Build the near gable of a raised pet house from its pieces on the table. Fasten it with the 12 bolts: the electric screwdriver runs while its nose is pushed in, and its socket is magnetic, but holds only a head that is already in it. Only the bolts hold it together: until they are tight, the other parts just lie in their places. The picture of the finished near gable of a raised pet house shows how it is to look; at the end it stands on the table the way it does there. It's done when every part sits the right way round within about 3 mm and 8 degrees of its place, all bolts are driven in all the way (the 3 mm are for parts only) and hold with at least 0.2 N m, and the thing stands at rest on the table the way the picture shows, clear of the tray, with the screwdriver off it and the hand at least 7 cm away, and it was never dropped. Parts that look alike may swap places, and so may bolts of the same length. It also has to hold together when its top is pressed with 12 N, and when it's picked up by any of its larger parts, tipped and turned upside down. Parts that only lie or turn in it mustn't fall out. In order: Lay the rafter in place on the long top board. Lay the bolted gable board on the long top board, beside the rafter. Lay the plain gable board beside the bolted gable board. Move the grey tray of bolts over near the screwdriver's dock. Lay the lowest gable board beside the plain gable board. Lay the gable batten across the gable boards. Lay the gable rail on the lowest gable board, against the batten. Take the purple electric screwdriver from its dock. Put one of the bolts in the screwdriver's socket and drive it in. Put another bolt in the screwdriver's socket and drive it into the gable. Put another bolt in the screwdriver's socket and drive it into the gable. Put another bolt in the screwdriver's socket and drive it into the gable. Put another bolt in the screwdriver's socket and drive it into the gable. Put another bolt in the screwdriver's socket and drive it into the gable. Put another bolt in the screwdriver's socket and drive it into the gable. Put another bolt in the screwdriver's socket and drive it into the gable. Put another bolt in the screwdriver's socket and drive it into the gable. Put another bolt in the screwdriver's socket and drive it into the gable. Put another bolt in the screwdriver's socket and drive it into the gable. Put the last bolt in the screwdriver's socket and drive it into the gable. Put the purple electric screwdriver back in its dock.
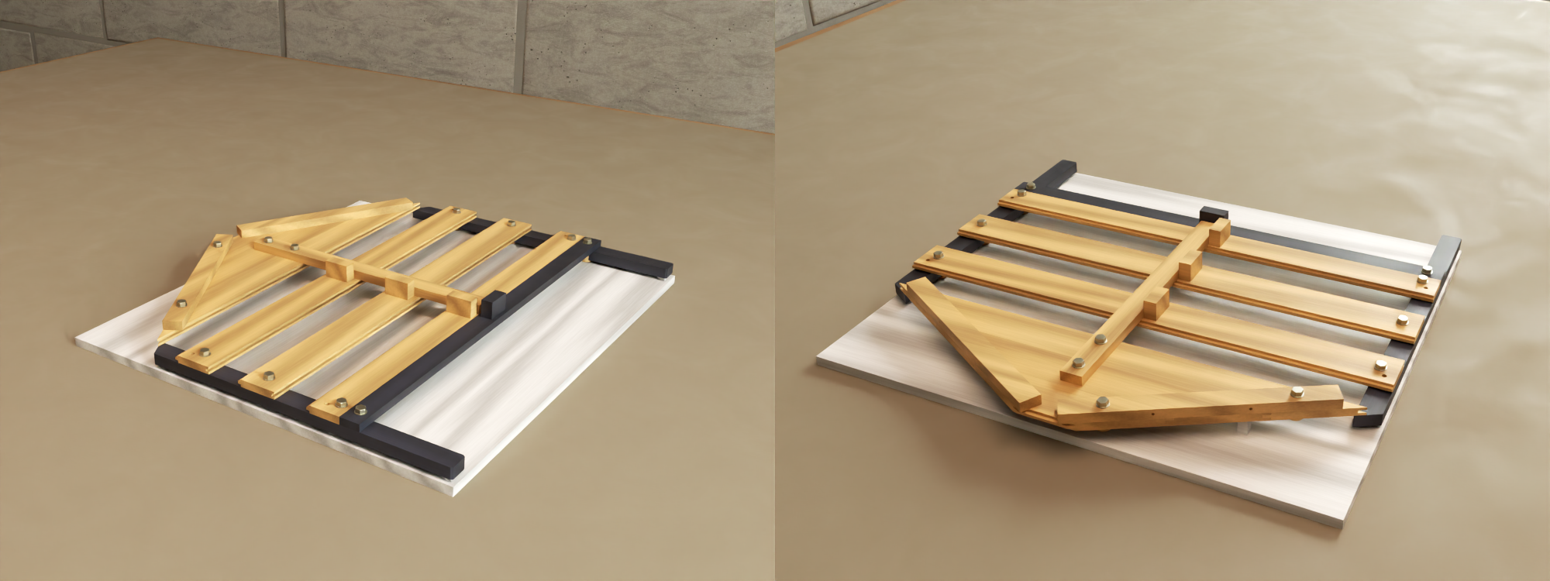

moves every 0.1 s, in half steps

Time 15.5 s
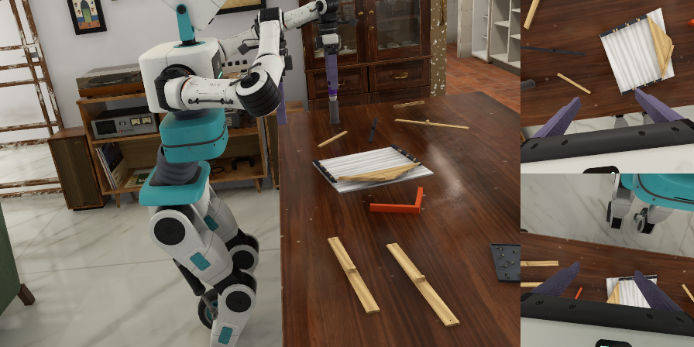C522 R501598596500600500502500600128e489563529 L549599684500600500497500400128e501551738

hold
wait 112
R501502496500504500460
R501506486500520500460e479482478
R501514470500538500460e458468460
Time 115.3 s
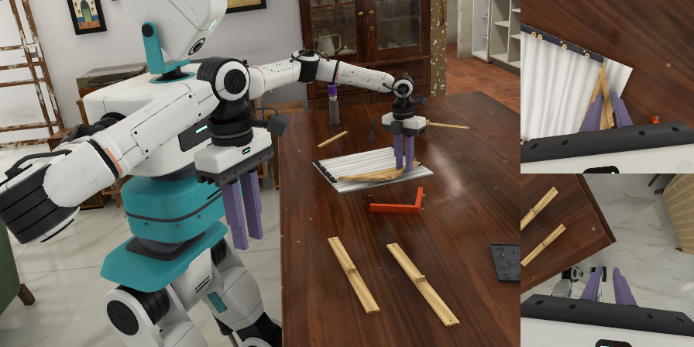C522 R482601426500600500438500422027e420557390 L593658618500600501566501425024e522570629

L500456497
L498436496
L491436482500502500503
L477458455500506500500
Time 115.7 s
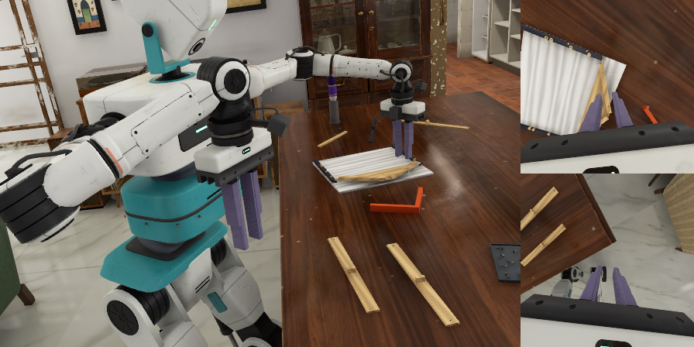C522 R481600426500600500438500422027e420557390 L592645615501600500565500424024e520568632

L464480430502510501500
L457492413499512502500
L452498407499512502500
L449500404499512502500
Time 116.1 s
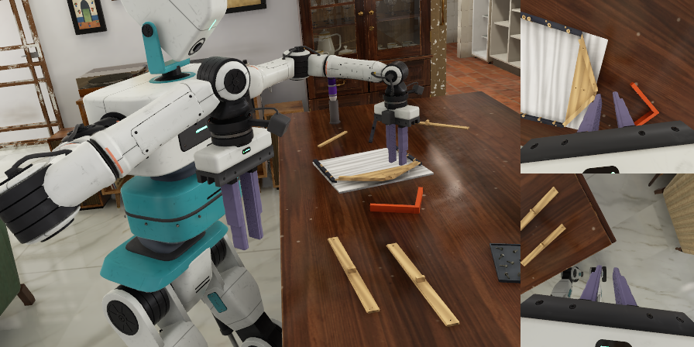C522 R481600426500600500438500422027e420557390 L582644596501600501558500418027e517568633

L450498400499514502500
L450500400499514502500
L450500397499512502500
L451500398499512502500e531492471
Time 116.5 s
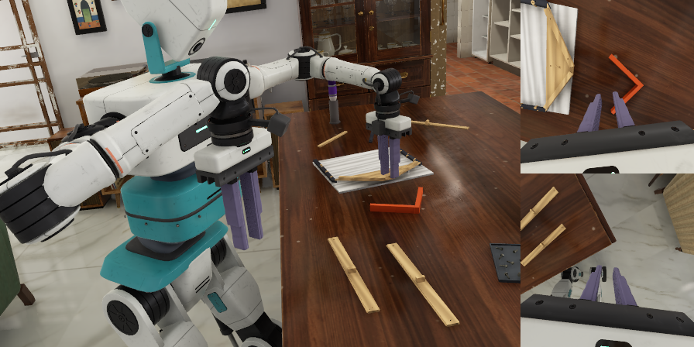C522 R482600426500600500438500422027e420557390 L571643573500600501549501413027e521568631

L451498401499514502500
L452500404499514502500
L450498406499514502500e540496458
Re502508501 L450494406499512502500
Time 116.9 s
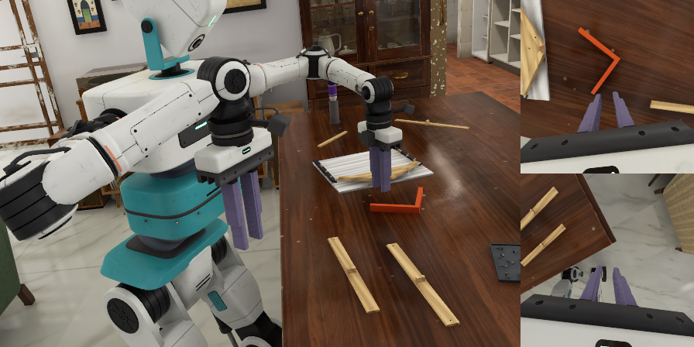C522 R482600426500600500438500422027e420556390 L561643552500600501540501408027e530567622

L450492403500512500500e544494440
Re502504501 L451494401500514500500
L454496401497514500500e543486424
Re502506501 L452502404499512502500
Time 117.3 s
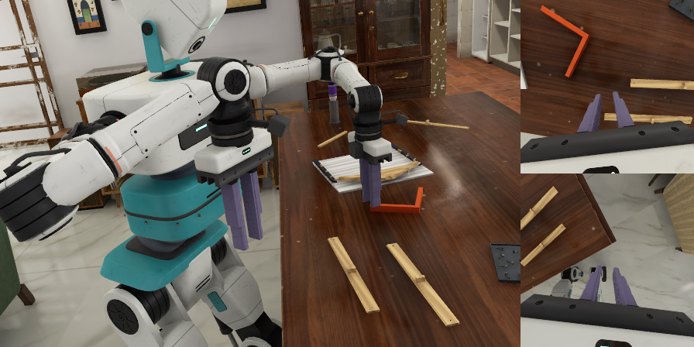C522 R482600426500600500438500422027e420556390 L550642531500600501531501405027e540566607

L451498401497512500500e536490411
Re502508501 L447500403499514502500
L451496401498514499500e525492402
Re503506500 L452502404500514500500
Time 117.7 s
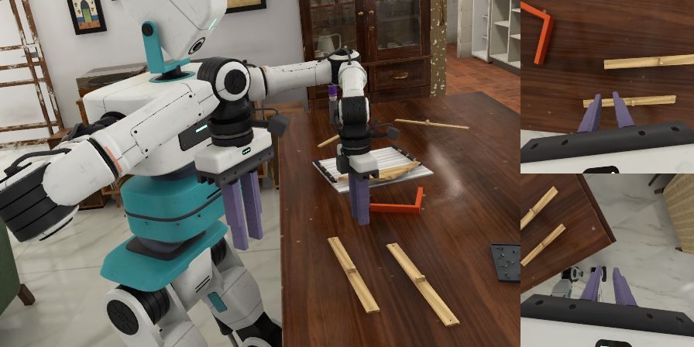C522 R482600426500600500438500422027e420557390 L539641509501600501521501402027e547566586

L456500405499512502500
L460508419499510502500
L470512439497508500500e499502438
L482526468
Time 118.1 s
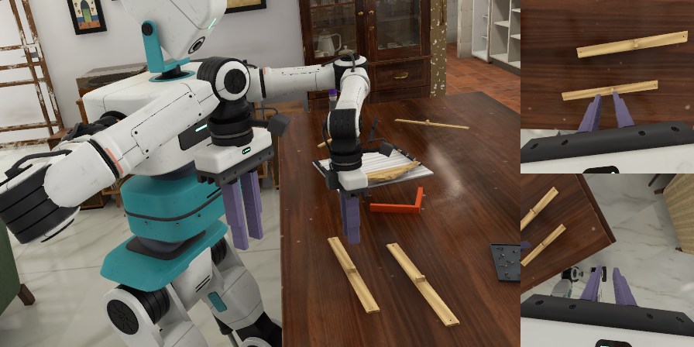C522 R481600426500600500438500422027e420557390 L531644493500600501514501401027e548566567

L493530487
L498518496
L500504500498502499500
hold
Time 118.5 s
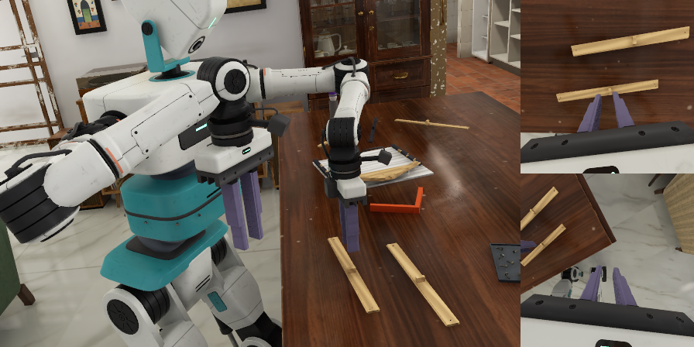C522 R481601426500600500438500422027e420557390 L531647493500600500513500401027e548568565

L502500501500500500500
hold
L500500500
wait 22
L500506497
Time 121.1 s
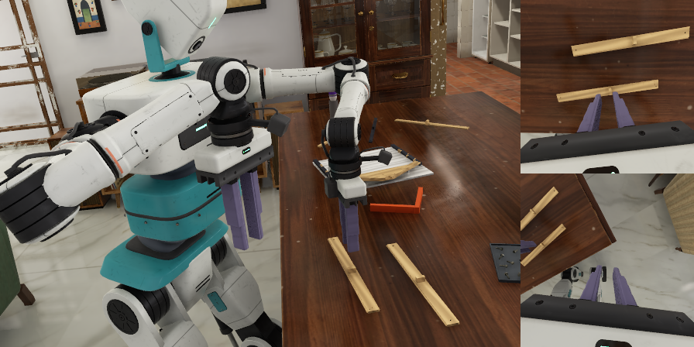C522 R481601426500600500438500422027e420557390 L531647493500600500514500401027e548568565

L501522493
L499538492
L498546490
L498542493
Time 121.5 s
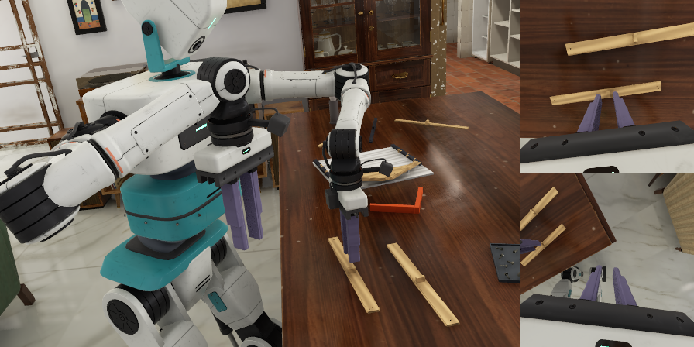C522 R482601426500600500438500422027e420557390 L531654491500600501514501401027e547572563

L498534499
L500526500
L500522497
L500518497
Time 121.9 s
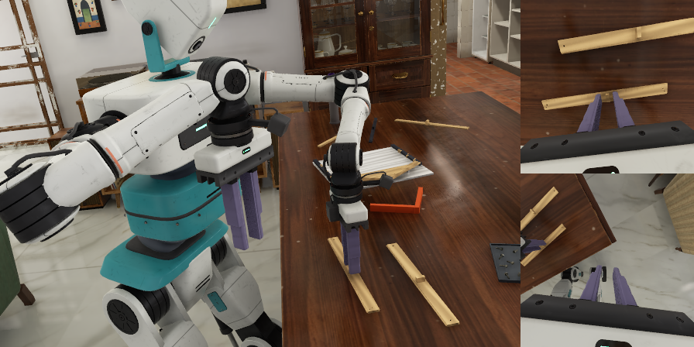C522 R482601426500600500438500422027e420557390 L531661490500600501514501401027e547575562

L500510500
hold
hold
L500500500500500500473
hold
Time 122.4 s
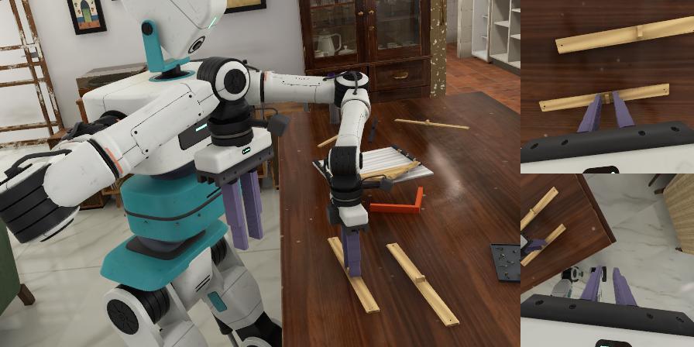C522 R481601426500600500438500422027e420557390 L531662490500600500514500401027e547576562

hold
hold
hold
hold
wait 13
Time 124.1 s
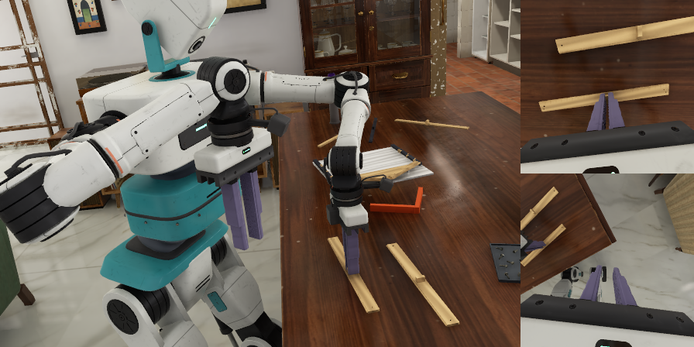C522 R481601426500600500438500422027e420557390 L531662490500600500514500401007e547576562

L500494500
L498474499
L499454502
L501446508500498500500
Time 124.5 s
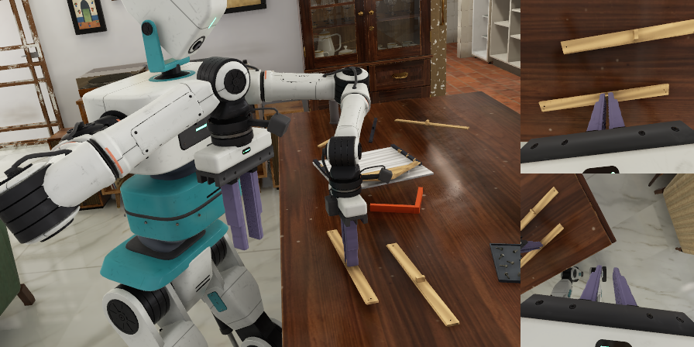C522 R481601426500600501438500422027e420557390 L531655491501600500514500401007e547573562

L506452521500492500500
L515466545500484500500
L522480572502476501500
L526488591502470501500
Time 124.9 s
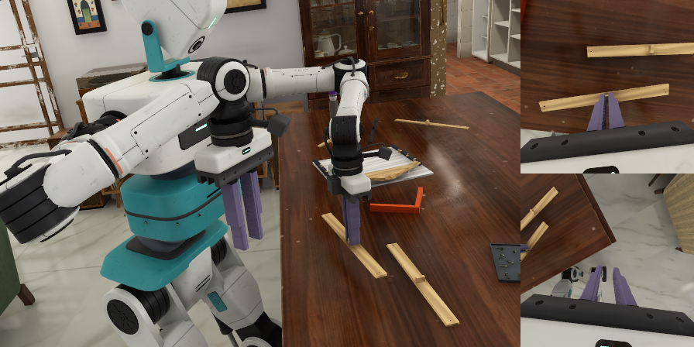C522 R481601426500600501438501422027e420557390 L534648503500600500528500404007e548569573

L529494598500468500500
L532498601500466500500e482490604
L533500602503466500500
L533498602503466500500
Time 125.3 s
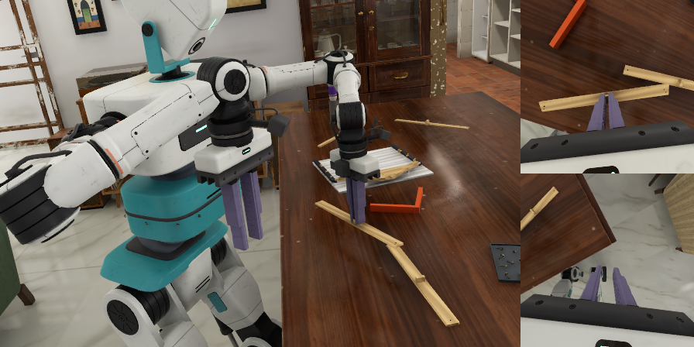C522 R481601426500600501438501422027e420557390 L541648525501600500551500414007e544568597

L532498603502468501500
L534498605502468501500
L532498603503466500500
L532496603501466498500
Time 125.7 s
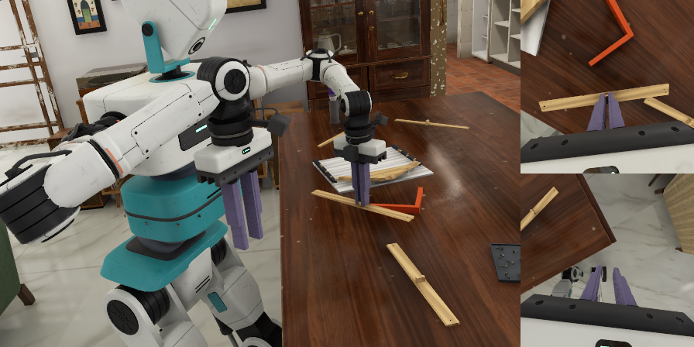C522 R482601426500600501438501422027e420557390 L548647548500600500572500430007e533568618

L533496602501468498500
L533498602502468501500
L534500600502466501500
L533498599501466498500
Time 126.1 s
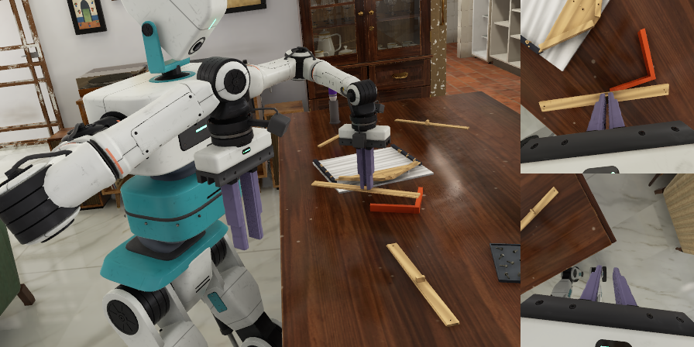C522 R482601426500600501438501422027e420557390 L556647570500600500587500450007e519568633

L530496599501466498500
L530496602503466500500
L533498602503468500500e453506526
L533500602501468498500
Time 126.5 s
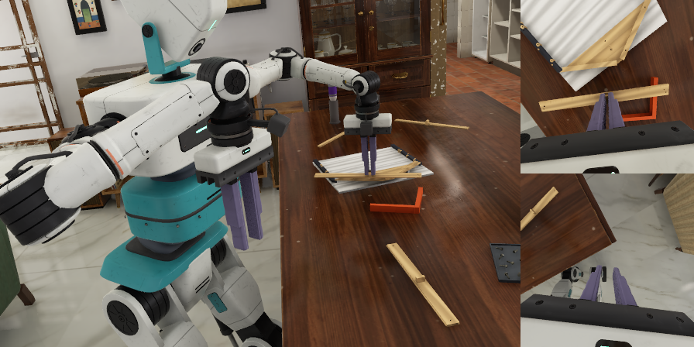C522 R481601426500600501438500422027e420558390 L562646592500600501596500474007e507568640

L533498602501466498500
L532496603501466498500
L532496601501466498500e480504509
Re497494500 L532496601500468500500
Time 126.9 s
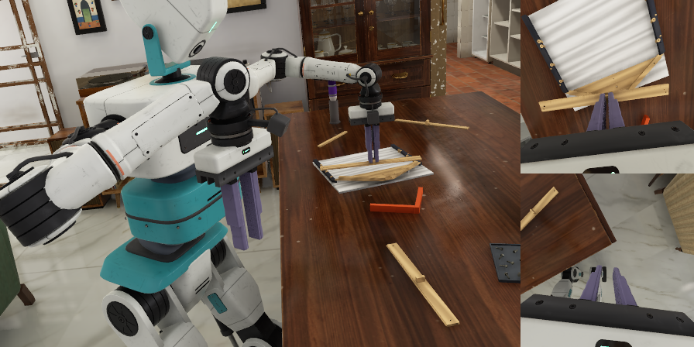C522 R481601426500600501438500422027e420558390 L569646615500600501600500500007e500568643

L533498599502468501500e497504500
L529504585503472500500
L521512566503478500500
L514522540501488498500
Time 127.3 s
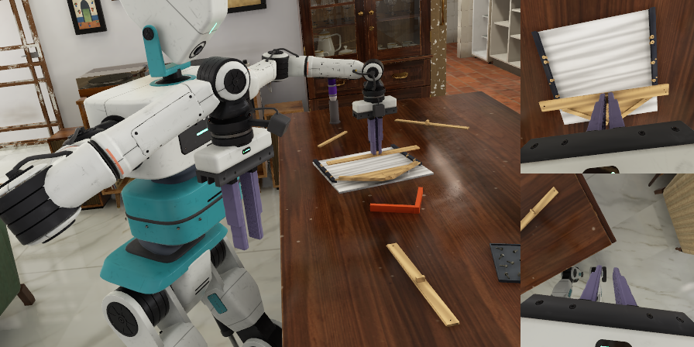C522 R482600426500600500438500422027e420558391 L575647632499600501598501519007e501569643

L507530516501496498500
L502520504
hold
hold
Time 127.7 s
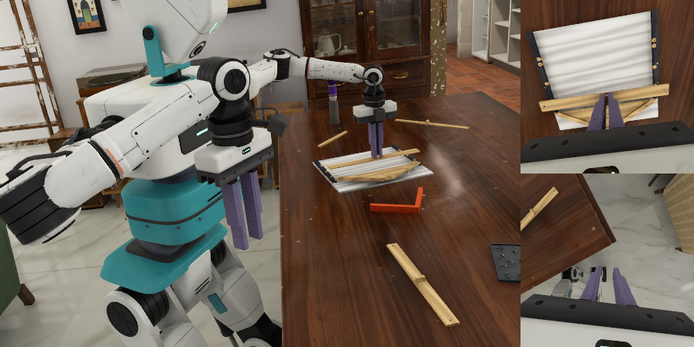C522 R481600426500600500438500422027e420558391 L575650633500600501598500519007e502569643

hold
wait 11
L500506500
L498510499500498500500
L498510499
